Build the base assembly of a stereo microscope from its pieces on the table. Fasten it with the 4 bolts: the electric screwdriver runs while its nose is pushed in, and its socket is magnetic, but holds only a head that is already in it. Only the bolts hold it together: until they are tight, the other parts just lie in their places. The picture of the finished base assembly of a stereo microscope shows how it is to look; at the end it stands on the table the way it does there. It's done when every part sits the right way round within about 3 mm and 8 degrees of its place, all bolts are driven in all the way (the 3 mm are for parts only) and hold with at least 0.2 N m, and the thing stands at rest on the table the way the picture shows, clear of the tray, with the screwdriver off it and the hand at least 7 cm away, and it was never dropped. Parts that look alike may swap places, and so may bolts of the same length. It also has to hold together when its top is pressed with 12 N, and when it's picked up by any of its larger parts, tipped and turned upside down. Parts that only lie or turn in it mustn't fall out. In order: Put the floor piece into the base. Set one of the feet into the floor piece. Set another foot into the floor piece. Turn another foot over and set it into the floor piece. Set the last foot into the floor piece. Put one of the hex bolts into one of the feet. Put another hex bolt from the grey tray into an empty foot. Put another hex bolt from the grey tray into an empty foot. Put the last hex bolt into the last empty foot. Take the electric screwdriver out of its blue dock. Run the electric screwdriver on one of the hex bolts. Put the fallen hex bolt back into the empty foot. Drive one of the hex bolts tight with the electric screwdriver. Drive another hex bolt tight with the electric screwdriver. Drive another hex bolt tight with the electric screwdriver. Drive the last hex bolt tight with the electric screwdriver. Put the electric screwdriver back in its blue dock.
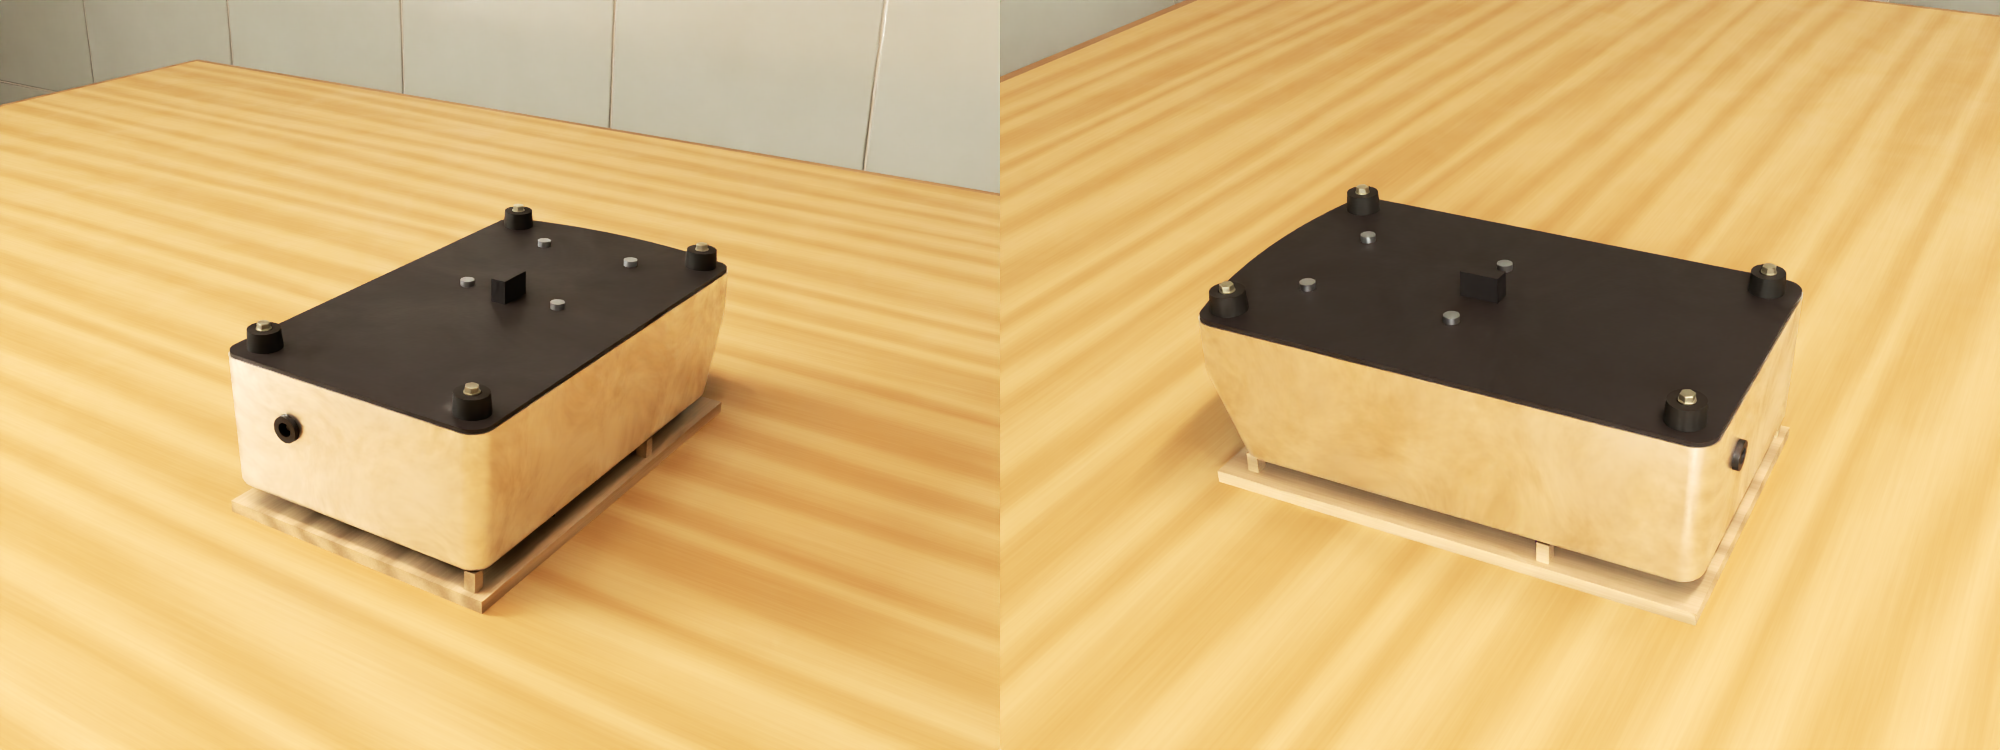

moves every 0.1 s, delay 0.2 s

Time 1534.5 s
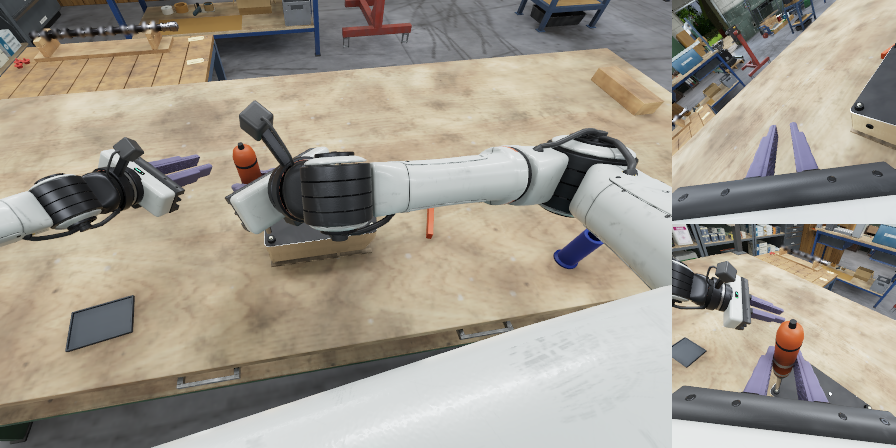C555 R464588335447560560574500567032e571563314 L428611370529551581581532450022e380546253 E484555

R541490483498513499500
R549494484498516498500e509484504
R553498489498518498500e512472507
R555501501499519499500e518468506
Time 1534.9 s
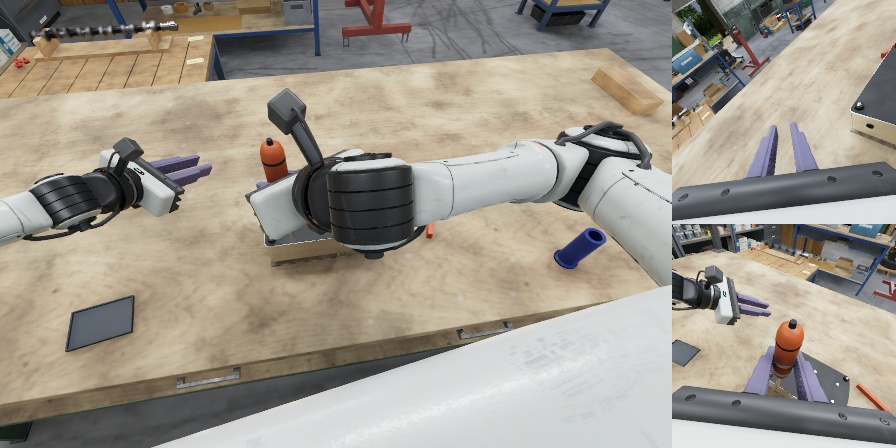C555 R478583329457562565584501554032e573561315 L428611370529551581581532450022e380546253 E484555

R554504515501520499500e524469502
R549507525501519499500e526468499
R542508531502517500500e526471496
R534509530502514500500
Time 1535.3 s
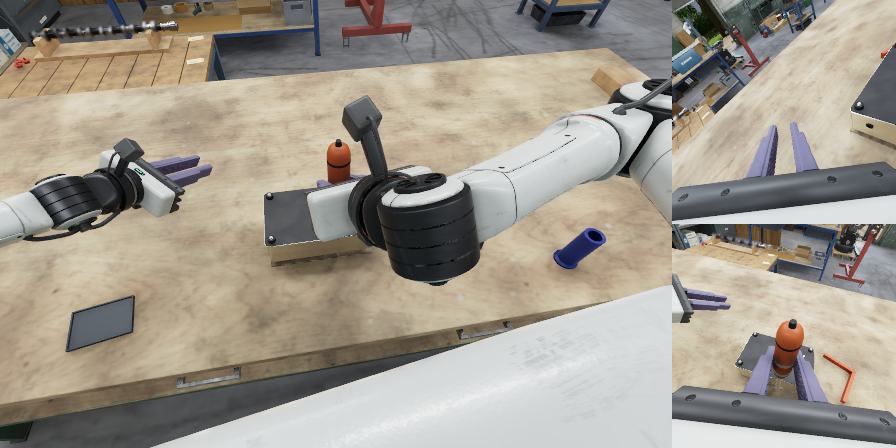C555 R501584332478563575596500529032e581548317 L428611370529551581581532450022e380546253 E484555

R527508524502510500500
R519509515502507500500
R509507508
R503505503501502500500
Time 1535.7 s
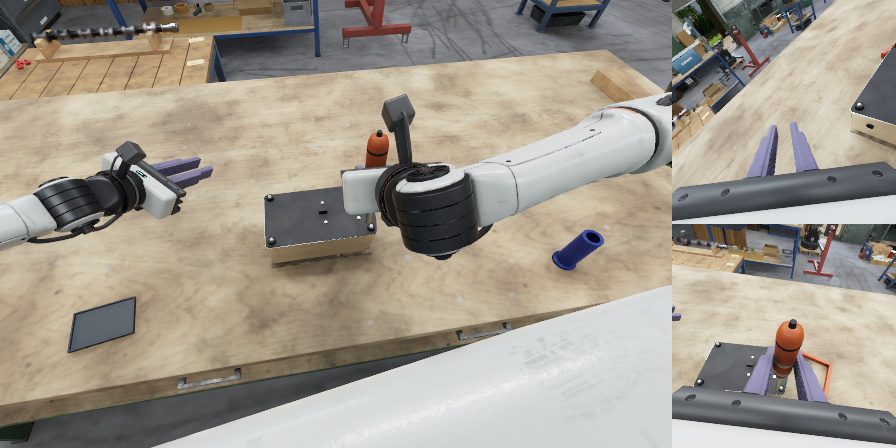C555 R515589343492560579599499511032e591543314 L428613370529551581581532450022e380548253 E484555

R502503501500501500500
hold
hold
hold
